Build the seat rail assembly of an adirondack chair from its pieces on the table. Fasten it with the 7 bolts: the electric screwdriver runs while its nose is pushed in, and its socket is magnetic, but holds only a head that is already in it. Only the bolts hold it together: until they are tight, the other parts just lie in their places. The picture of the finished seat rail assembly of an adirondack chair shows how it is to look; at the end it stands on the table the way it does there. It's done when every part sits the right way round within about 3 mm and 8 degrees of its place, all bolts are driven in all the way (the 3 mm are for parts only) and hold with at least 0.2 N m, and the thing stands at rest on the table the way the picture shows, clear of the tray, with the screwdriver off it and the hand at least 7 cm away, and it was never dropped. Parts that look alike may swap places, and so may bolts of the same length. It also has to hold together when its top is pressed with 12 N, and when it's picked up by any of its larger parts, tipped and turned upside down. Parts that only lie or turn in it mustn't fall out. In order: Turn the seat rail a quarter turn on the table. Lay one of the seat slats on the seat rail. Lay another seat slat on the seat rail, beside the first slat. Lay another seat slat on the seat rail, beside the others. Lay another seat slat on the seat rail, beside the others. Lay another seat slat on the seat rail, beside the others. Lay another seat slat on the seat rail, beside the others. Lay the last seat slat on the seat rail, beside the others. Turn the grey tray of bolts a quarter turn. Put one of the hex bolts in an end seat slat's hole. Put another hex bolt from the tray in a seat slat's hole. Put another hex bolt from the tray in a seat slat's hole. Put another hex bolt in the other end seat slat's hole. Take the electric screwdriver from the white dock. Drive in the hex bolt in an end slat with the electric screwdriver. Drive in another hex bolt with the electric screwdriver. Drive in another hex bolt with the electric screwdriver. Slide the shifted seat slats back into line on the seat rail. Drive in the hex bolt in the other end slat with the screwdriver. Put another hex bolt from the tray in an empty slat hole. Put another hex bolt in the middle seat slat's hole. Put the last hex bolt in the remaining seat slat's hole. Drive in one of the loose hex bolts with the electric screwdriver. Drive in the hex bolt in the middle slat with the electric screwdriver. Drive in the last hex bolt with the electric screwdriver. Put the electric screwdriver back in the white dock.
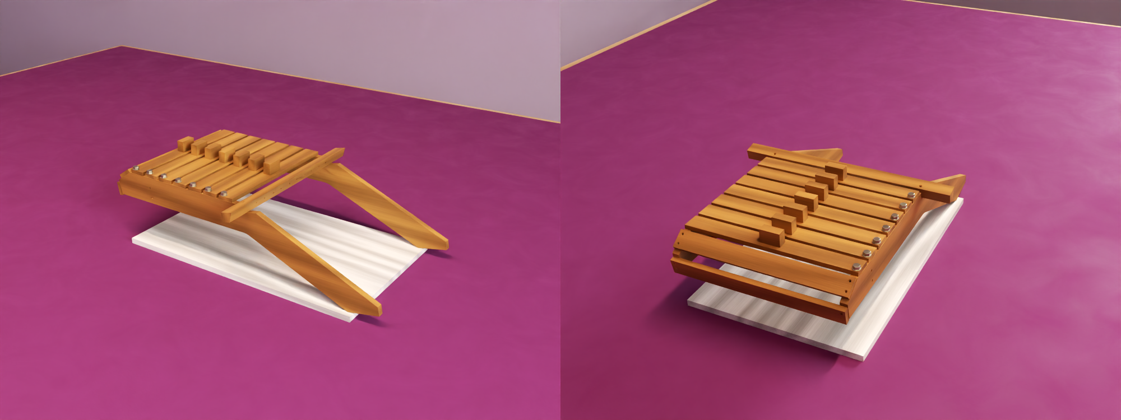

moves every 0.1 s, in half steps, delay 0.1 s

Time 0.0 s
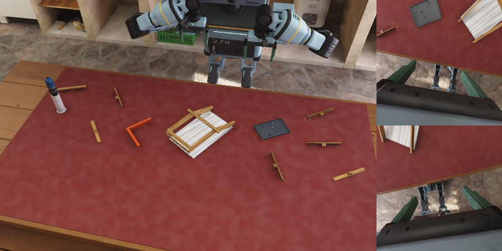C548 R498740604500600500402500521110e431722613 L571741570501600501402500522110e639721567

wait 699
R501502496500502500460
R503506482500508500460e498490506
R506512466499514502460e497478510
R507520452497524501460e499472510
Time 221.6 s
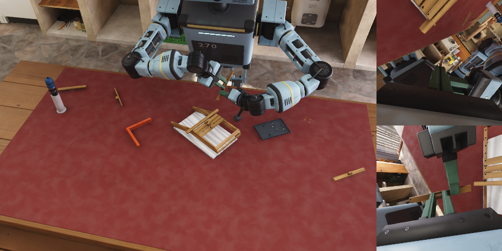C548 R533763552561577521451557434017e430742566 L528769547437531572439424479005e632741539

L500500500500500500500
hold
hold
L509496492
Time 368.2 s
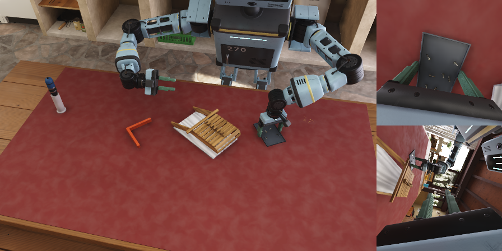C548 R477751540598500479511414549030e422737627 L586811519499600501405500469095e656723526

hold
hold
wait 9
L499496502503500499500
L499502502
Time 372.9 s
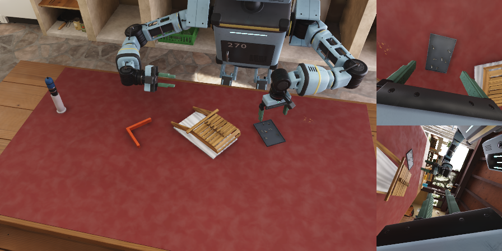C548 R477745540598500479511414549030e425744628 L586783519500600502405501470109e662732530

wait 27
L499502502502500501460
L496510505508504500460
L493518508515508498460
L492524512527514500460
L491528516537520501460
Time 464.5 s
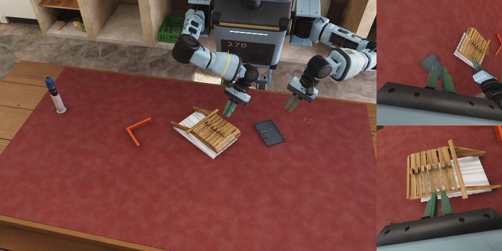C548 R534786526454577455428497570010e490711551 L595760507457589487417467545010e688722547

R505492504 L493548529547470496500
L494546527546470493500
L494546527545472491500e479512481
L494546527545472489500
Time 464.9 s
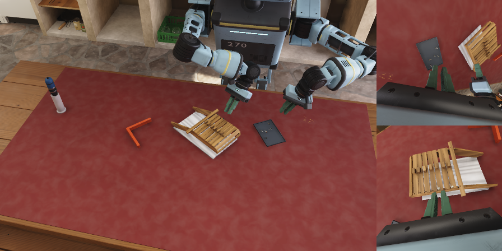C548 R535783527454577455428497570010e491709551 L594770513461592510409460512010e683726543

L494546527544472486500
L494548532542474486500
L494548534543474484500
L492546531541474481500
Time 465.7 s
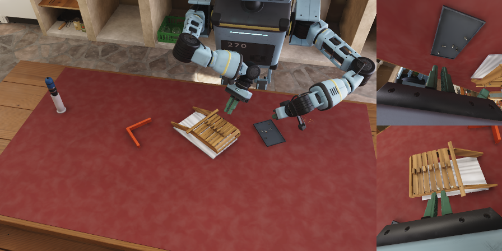C548 R535783527453577456429497570010e490710551 L591791526470580552409493459010e673735537

L496542511
L499534502503498499500
L501518498
L500506500
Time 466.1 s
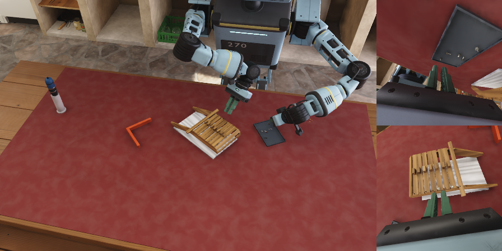C548 R535783527453577456429497570010e491709551 L590799528472577557411501455010e670739536

hold
hold
hold
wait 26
L499508504
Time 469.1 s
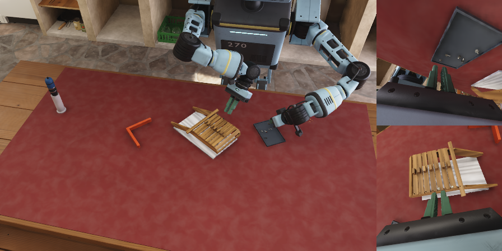C548 R535783527453577456429497570010e491709551 L590800528472577557411501455010e670740536

L495518509500498500500
L491526514
L490530514500498500500
L490528512
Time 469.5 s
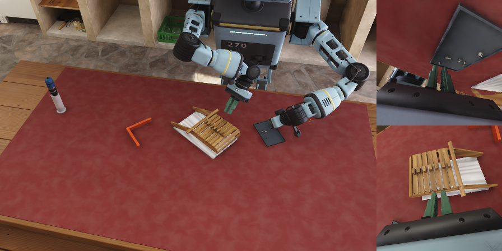C548 R535783527453577456429497570010e491709551 L589804531471577557411501454010e669741536

L493520508
L496514507
L498512508
hold
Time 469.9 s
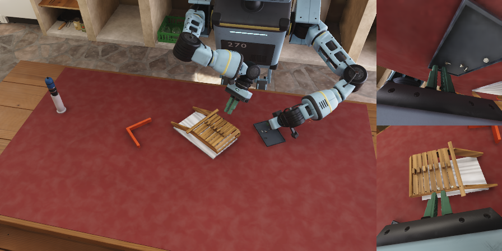C548 R535783527453577456429497570010e491709551 L587808532471577557412501453010e668744537

hold
L499504502500500500490
hold
hold
hold
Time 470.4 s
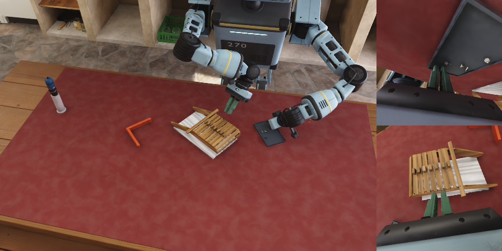C548 R535783527453577456429497570010e491709551 L587809533471577557412501453004e668744537

hold
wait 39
L500504500500500500514
L500504500500500500506
hold
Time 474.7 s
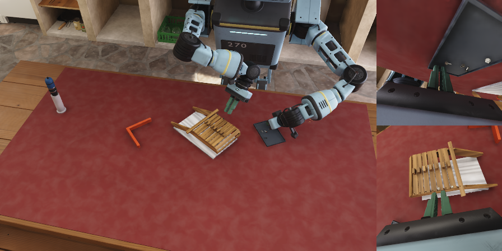C548 R535783527453577456429497570010e491709551 L587809533471577557412501453010e668744537

hold
L500502500
L504494493
L509482486
L511464478
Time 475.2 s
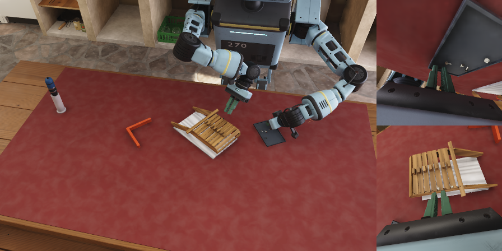C548 R535783527453577456429497570010e491709551 L588808532471577557412501453010e669744537

L513458479
L509472484
L505490489
L502500494
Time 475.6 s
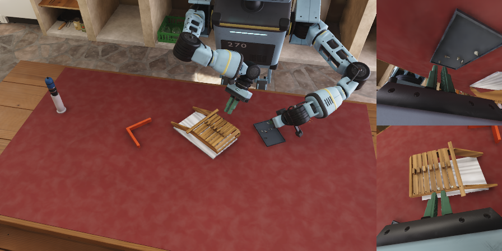C548 R535783527453577455429497570010e491709551 L590801528471577557412501453010e670741537

hold
hold
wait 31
L499504502
L495512509
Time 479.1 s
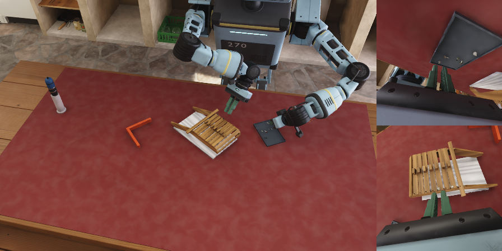C548 R535783527453577456429497570010e491709551 L590801528471577557412501453010e670741536

L491522516
L490526518
L490526518
L491520514
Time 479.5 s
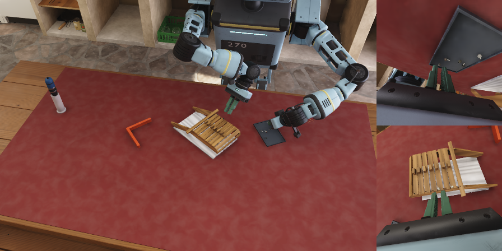C548 R535783527453577456429497570010e491709551 L589805530471577557411501453010e669743537

L495514511
L495510509
L496508507
L497504503
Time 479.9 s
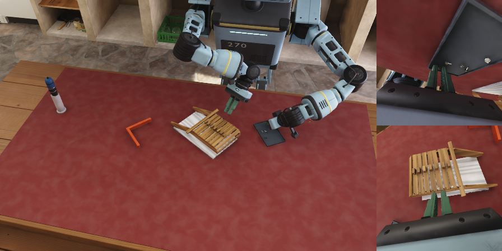C548 R535783527453577456429497570010e491709551 L587809533471577557412501453010e669745537

L499504504500500500490
L499504502
Le499494496
hold
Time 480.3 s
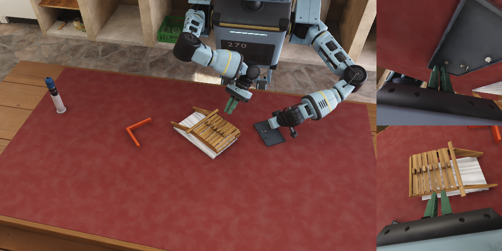C548 R535783527453577456429497570010e491709551 L587809533470577557412500453004e669745537

hold
hold
hold
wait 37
L500504500499500497514
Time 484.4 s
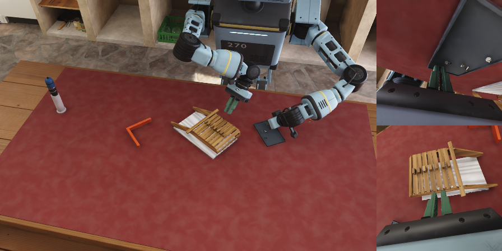C548 R535783527453577456429497570010e491709551 L587809533470577557412500453004e668744536

L500504500499500497506
hold
hold
L501500496
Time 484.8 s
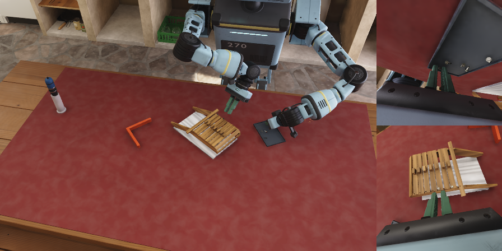C548 R535783527453577456429497570010e491709551 L587809533471577557412501453010e668744536

L505492491
L509478484
L513462477
L513460477
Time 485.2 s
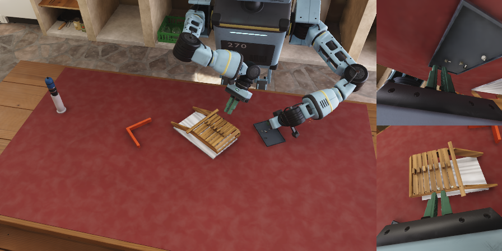C548 R535783527453577456429497570010e491709551 L588806531471577556412501453010e669743536

L509476484
L507494490
hold
L501500498
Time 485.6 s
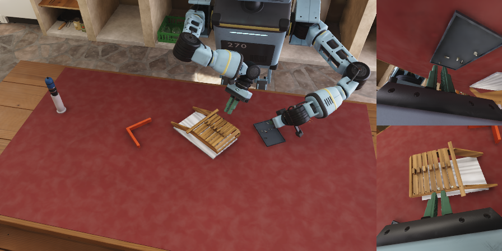C548 R535783527453577456429497570010e491709551 L590801528471577556412501453010e670740536

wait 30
L499502502
L495508509
L491518516502498501500
L485524521501496503500
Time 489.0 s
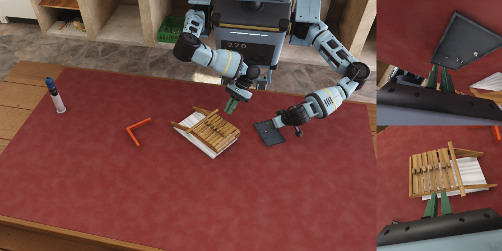C548 R535783527453577456429497570010e491709551 L590802528471577556412501453010e670741536

L485528521
L489522515
L493516510
L496512507
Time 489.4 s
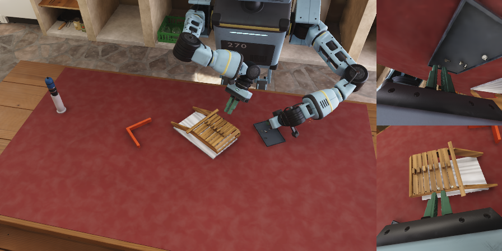C548 R535783527453577456429497570010e491709551 L587807532469577556412500452010e669744537

L496510505
hold
L499502502500500500490
hold
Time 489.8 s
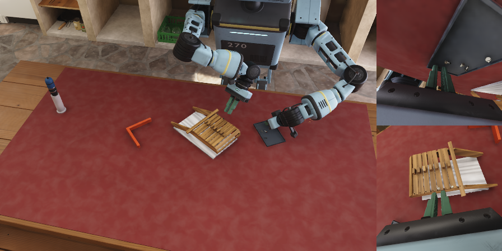C548 R535783527453577456429497570010e491709551 L586809533469577556412500452010e669745537

hold
hold
hold
hold
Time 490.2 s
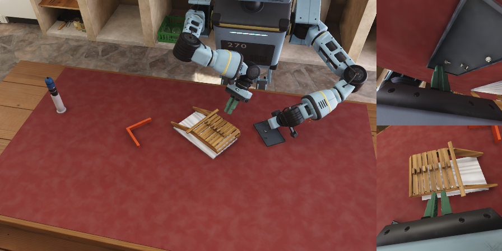C548 R535783527453577456429497570010e491709551 L586809533469577556412500452000e669745537

hold
hold
hold
hold
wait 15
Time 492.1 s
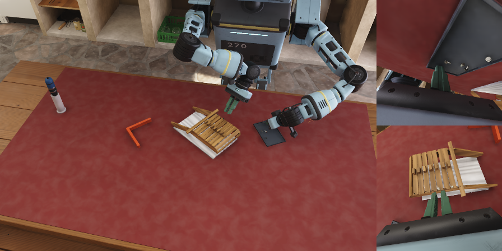C548 R535783527453577456429497570010e491709551 L586809533469577556412500452000e669745537

hold
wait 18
L501502503501500498514
L501502503501500498510
hold
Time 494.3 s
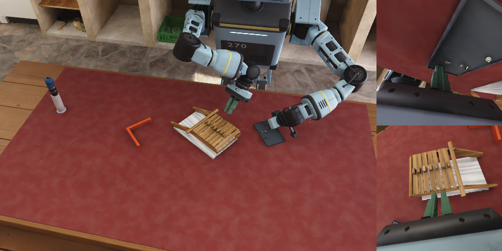C548 R535783527453577456429497570010e491709551 L586809534470577556412501452004e669745537

hold
L498502499
L502494494
L505484489
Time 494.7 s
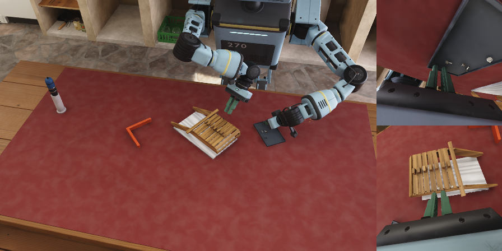C548 R535783527453577456429497570010e491709551 L586809534470577557412501452010e669745537

L508468481
L511458478
L512466481
L508484488498500499500
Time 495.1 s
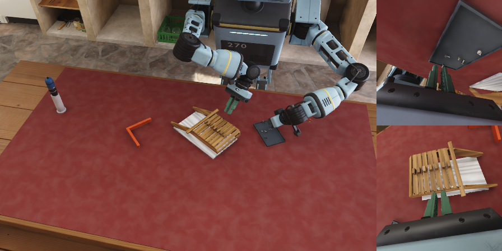C548 R535783527453577456429497570010e491709551 L588802530470577556412501452010e670742537

L504498495
hold
hold
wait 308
L500500500500500500503
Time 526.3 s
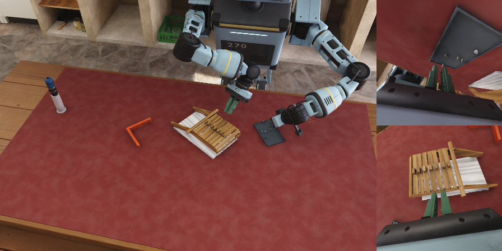C548 R535783527453577456429497570010e491709551 L589801529470577556412501452010e670741537

L494506506500502500500
L483512514500504500500
L475520520502508501500e478506489
L473526521502508501500
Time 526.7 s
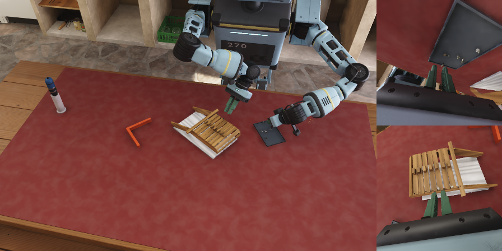C548 R535783527453577456429497570010e491709551 L587802531471577556411501454013e669742536

L477524520500506500500
L485518516
L490514512
L493512508
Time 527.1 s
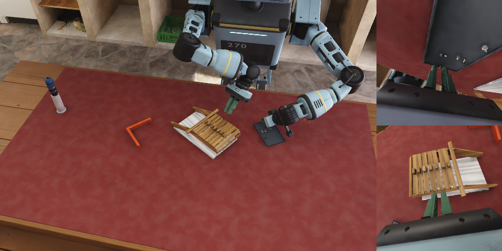C548 R535783527453577456429497570010e491709551 L582807534473577558410501457013e665744534

L496508505
hold
hold
hold
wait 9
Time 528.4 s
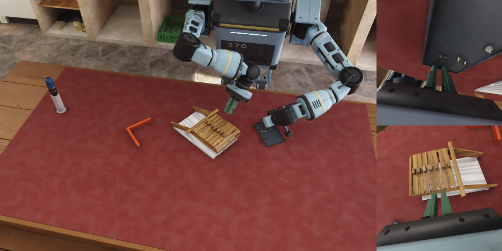C548 R535783527453577456429497570010e491709551 L582809535473577558410501457013e664745534

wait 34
L497500501
hold
hold
hold
L500500500500502500493
hold
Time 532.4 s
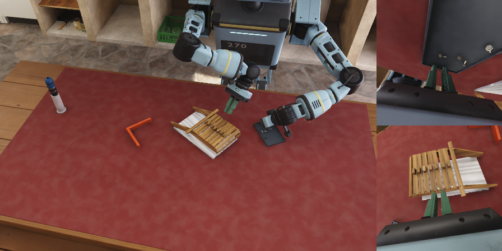C548 R535783527453577456429497570010e491709551 L582809535473577558410501457013e664745534

L500500500500500500500
hold
hold
hold
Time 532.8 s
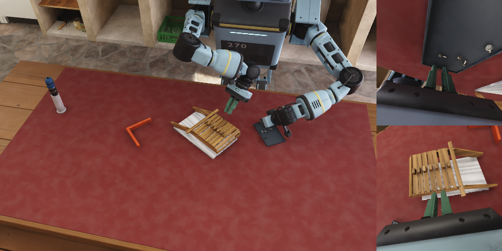C548 R535783527453577456429497570010e491709551 L582809535473577558410501457007e664745534

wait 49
L499498497
L499496496
L502496494492500498500
L505496491485500493500
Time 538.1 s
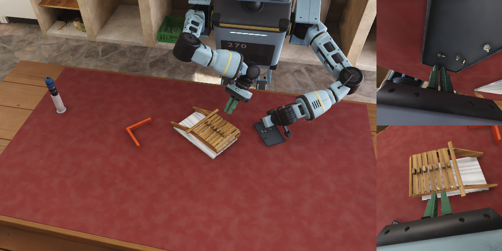C548 R535783527453577456429497570010e491709551 L582808535474577557410501457006e664745534

L505498489480500490500
L506502487474500488500
L505504489471500487500
L505502491469500486500
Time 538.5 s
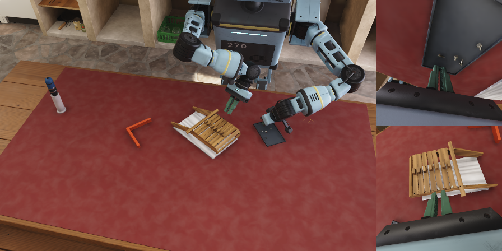C548 R535783527453577456429497570010e491709551 L583808533480588544410501457006e664741533

L504504495469500484500
L501506496473500485500
L499506497483500493500
L500506500
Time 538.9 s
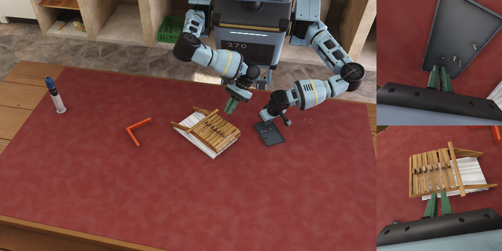C548 R535783527453577456429497570010e491709551 L583809532490597524410501457006e663738532

hold
L502506501501500498500
hold
L502506501501500498507
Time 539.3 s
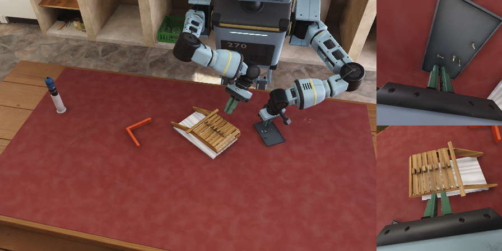C548 R535783527453577456429497570010e491709551 L583809532490597523410501457006e662737532

hold
L502504501502500501500
hold
L500502500502500501500
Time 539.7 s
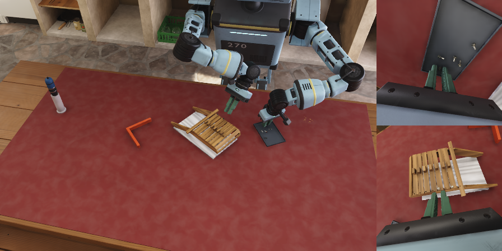C548 R535783527453577456429497570010e491709551 L584810532491597523410501457013e662738531

L500500500513500506500
L500498500524500512500
L500498500529500515500
L498498499531500516500
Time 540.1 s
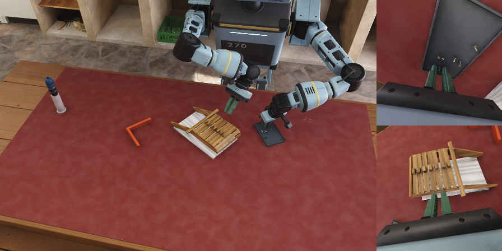C548 R535783527453577456429497570010e491709551 L583809532485593534410501457013e664739532

L500498500531500514500
L501498498529500513500e499512504
L500498500524500512500
L500498500516500509500
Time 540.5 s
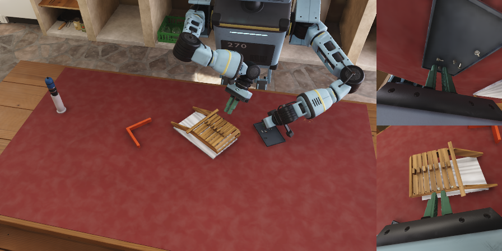C548 R535783527453577455429497570010e491709551 L583808531476581553410501457013e664742534

L500500500509500505500
hold
hold
hold
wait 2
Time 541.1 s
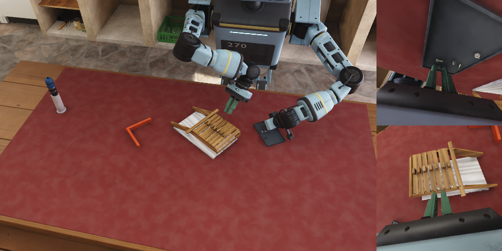C548 R535783527453577456429497570010e491709551 L583808531473577558410501457013e664744534

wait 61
L502502501
hold
L502502501
hold
L500502500500500500487
hold
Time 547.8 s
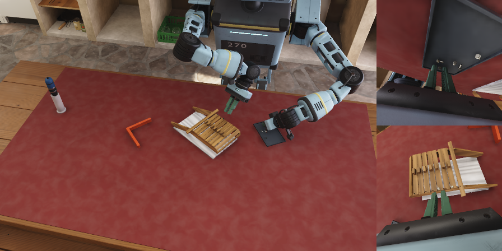C548 R535783527453577456429497570010e491709551 L584809531473577558410500457013e664744534

hold
hold
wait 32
R492490500 L500492500
R482476498 L498478499
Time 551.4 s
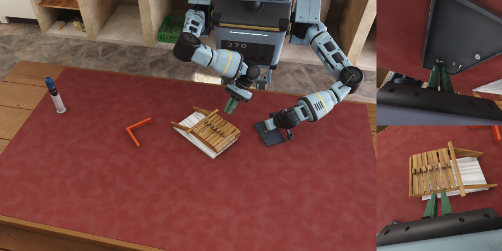C548 R535783527453577456429497570010e491709551 L583809531473577558410500457006e664744534

R464462495 L487466496491504503500
R446452492 L473464494480512511500
R429452493 L461466490467518517500
R416460495 L454468488460524521500
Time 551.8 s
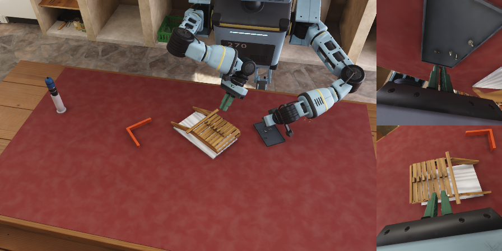C548 R528776526454576455428497570010e483703554 L581803530472580553408494461006e664741533

R406470498 L454470488456526522500
R399480500 L456472486452528521500
R398490498 L459474485450530518500e494478492
R399498494 L460478488451530516500
